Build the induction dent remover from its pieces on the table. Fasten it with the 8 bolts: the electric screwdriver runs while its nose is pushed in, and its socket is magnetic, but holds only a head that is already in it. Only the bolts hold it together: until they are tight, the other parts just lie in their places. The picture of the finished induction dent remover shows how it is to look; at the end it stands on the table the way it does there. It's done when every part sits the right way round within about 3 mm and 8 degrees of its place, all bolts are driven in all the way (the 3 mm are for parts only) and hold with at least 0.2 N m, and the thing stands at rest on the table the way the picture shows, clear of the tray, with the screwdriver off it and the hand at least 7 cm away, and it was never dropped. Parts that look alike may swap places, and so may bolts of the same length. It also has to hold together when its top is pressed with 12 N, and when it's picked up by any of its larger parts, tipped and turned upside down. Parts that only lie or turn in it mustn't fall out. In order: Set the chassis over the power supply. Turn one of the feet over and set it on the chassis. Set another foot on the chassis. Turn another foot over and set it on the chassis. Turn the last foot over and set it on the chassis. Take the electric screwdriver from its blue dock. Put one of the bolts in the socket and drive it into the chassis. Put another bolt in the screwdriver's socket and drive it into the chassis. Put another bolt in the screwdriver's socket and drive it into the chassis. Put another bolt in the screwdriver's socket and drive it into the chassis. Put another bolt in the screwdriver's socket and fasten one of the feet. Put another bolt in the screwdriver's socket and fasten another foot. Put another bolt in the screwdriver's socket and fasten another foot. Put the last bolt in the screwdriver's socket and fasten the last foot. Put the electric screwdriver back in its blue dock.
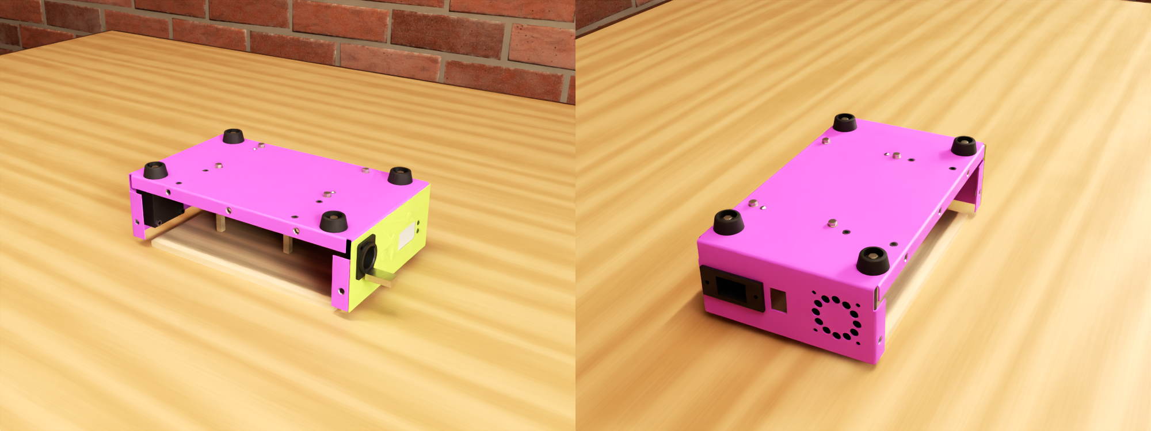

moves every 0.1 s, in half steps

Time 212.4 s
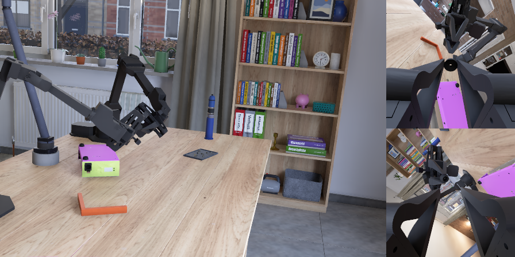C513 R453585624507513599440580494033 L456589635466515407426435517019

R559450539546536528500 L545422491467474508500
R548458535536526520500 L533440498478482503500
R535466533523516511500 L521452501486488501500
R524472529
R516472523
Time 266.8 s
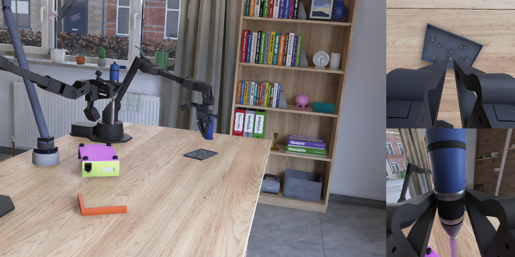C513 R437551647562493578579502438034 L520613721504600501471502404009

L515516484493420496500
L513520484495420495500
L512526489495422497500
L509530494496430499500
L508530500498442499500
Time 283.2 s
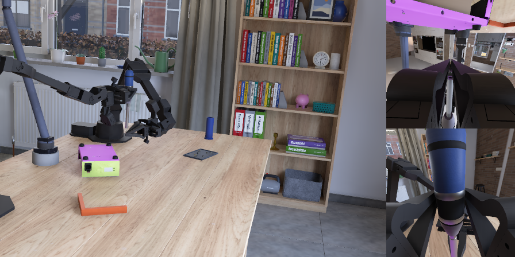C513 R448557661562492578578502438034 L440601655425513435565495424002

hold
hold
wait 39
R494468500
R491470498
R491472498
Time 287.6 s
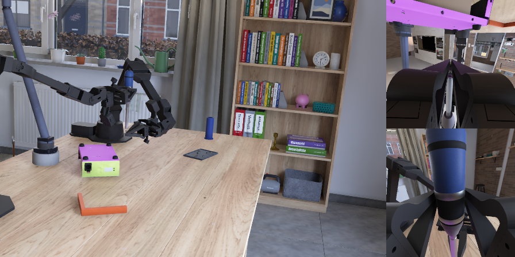C513 R448558661562492578578502438034 L440601655425513435565495424002

R491474498
R491474498
R492474500
R492476500
R492478502
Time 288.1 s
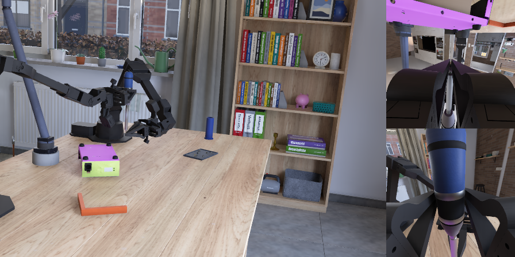C513 R447559661562492578578502438034 L440601655425513435565495424002

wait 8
R492472500
hold
R494482500503500495500 L503470497493500498500
R500496500500500498500 L503462495491500496500
R500514500496500501500 L500452494489500497500
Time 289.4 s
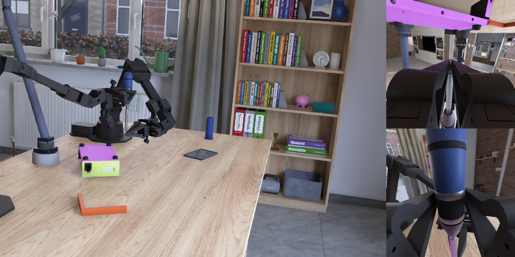C513 R447559661562492578578502438034 L440601655425513435565495424002

R502530500493500504500 L500442494485500498500
R502532500493500504500 L500440494
hold
hold
hold
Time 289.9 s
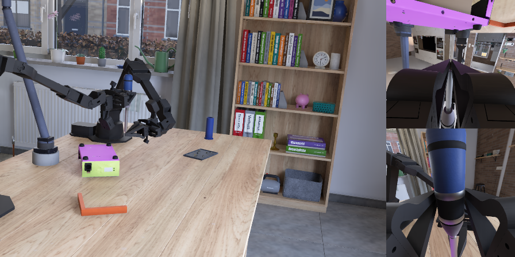C513 R447561661562493578579502438034 L440601655425513435564495424002

hold
hold
R503500495498502500500 L503450495487500497500
R500474494505502497500 L505466497491498498500
R499464494507502494500 L507470496493498498500
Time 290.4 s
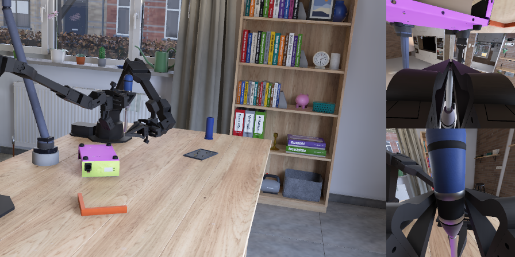C513 R447561661562493578578502438034 L440601656425514436564495424002

R499464494 L507472496
L505470497
hold
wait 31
L505470497493498498514
L505470497493498498511
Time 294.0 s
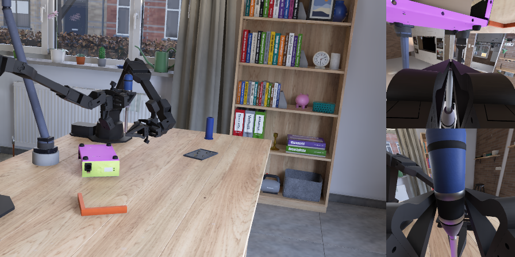C513 R447561661562493578578502438034 L440601656425514435565495424003

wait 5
R497464497 L503472497
R497460495507500494500 L503474497
R497458495 L508472500
L514466505493500496500
L521464511491502490500
L527462516489504482500
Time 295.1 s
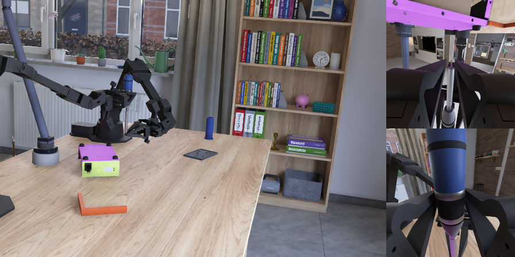C513 R447561661562493578578502438034 L441601656425514436564495424013

R495456489509500494500 L532458519488506470500
R488452478510500491500 L533454518485508456500
R481458464512502491500 L529448516483514440500
R472466447 L519444512480520429500
R465472434512504491500 L512440505478528419500
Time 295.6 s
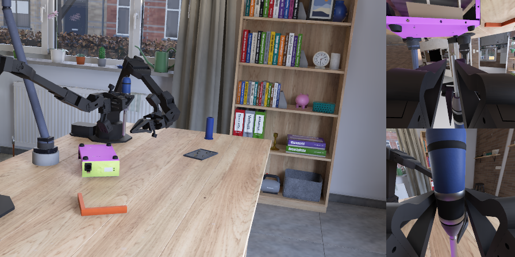C513 R445564658562493578578502438034 L445599660426530440555476420013

R463482427 L502436500477532415500
R466490430508504492500 L494432493476536413500
R473490441507504494500 L486428487476536413500
R481494457 L488424484474536414500
R491498471507502494500 L490418484473536416500
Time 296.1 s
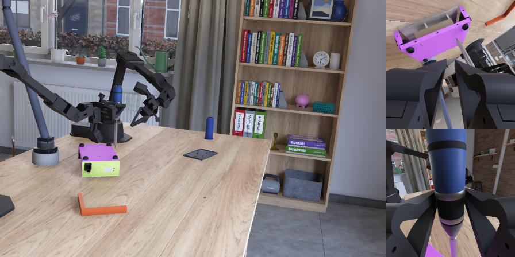C513 R440572648564494577577502436034 L445592660438562451513447416013

R497496478 L492416485472534422500
R502494483 L497416486475530432500
R505494486 L499422488478522446500
R506492490 L500430490482516459500
L500442492484510471500
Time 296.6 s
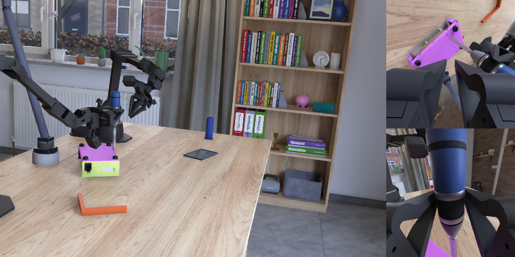C513 R439575645564493577577501436034 L444583658458578454475441423013

hold
L499458496
hold
hold
hold
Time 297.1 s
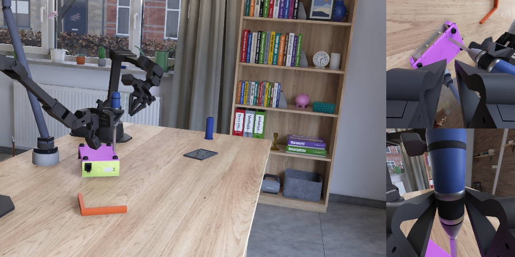C513 R439576645564493577577501436034 L444582658461580454470442425013

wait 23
L497464497
hold
hold
R503476497
R505478497
R505480497
R505482497
R505484497
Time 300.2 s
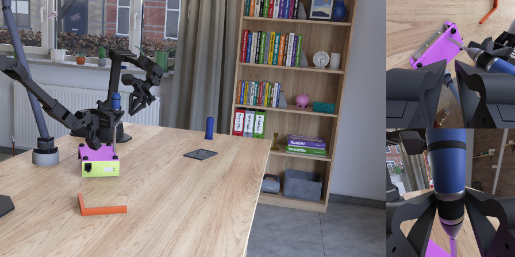C513 R439577645564493577577501436034 L444582658461580454470442425013

R503484497
R503484497
R503482497
R503482497
R503482497
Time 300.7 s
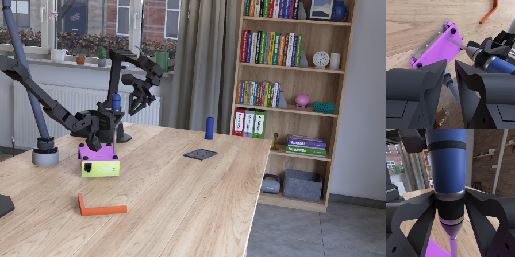C513 R439578645564492577577501436034 L444581658461580454470442425013

hold
R503482497
hold
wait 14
R503480497 L510476498495498495500
L525490500499494496503
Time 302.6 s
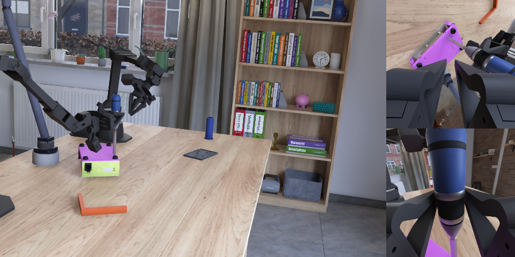C513 R439578645564492577577501436034 L444581658462580454470442425013

R503482497 L547504507502488493500
R503482497 L569518514508482492495
R504482499 L593530524514474488500
R507482502 L608540535517470487500
R507486502503500497500 L623546546519468485500
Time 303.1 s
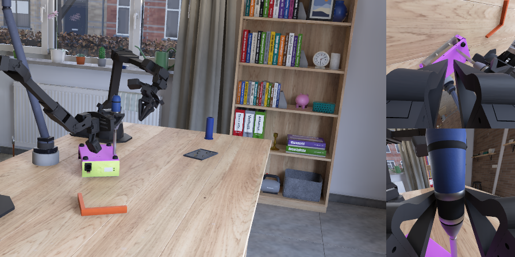C513 R440579645564493577577501436034 L455588662470585457476450417009

R507492502504500499500 L631552554521466484500
R507502502500500502500 L635554563523466484500
R509510502 L632552568523466484500
R506516500497502503500 L629546573523466484500
R506522500497502505500 L627540578523466484500
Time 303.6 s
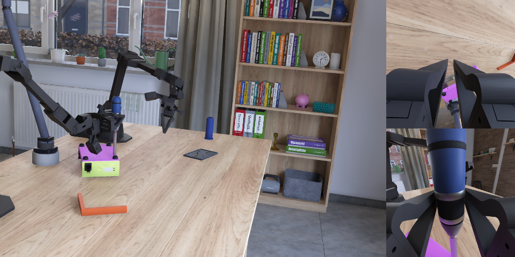C513 R440580646564493577577501436034 L479602675485594469493467406009

R504522501495500505500 L624538584525468484500
L622540593525468485500
R504522501495500503500 L616542603525468485500
L612540610525468485500
L604536610523470486500
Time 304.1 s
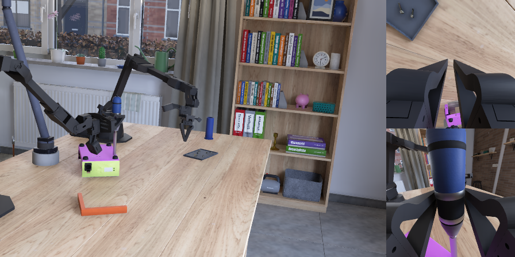C513 R440581646564493577577501436034 L500613694496599486512486402009

L594532604521474486500
L574534591517478487500
L556538575514482490500
L536538555511488493500
L520538540
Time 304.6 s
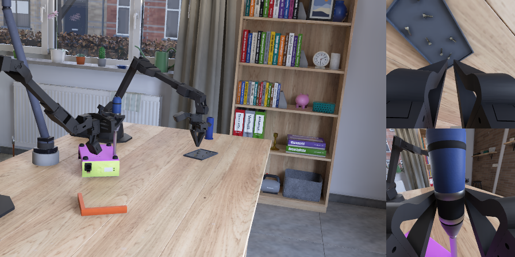C513 R440581646564494577577501436034 L513623712503600499526498403009

L513530526503498497500
L508522516
L505514511
L504508507
L506502507
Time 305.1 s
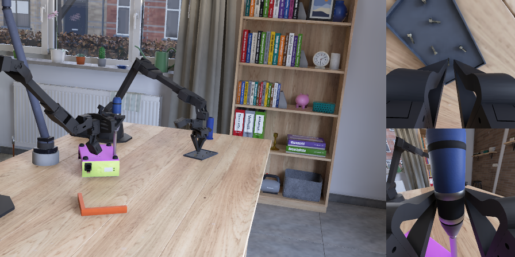C513 R440581646564494577577501436034 L514629715503600501527500404009

hold
hold
hold
hold
hold
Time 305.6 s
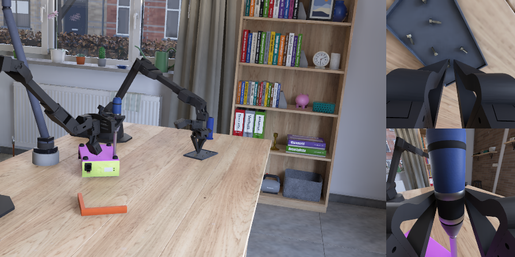C513 R440581646564494577577501436034 L514630715503600501527500404009

hold
hold
hold
hold
hold
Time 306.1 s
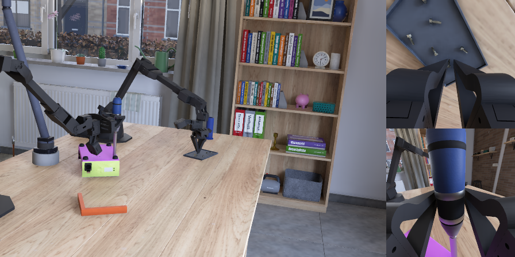C513 R440581646564494577577501436034 L514630715503600501527500404009

hold
hold
hold
hold
hold
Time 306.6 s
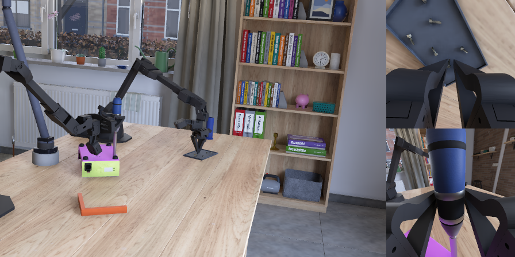C513 R440581646564494577577501436034 L514630715503600501527500404009

hold
hold
hold
hold
hold
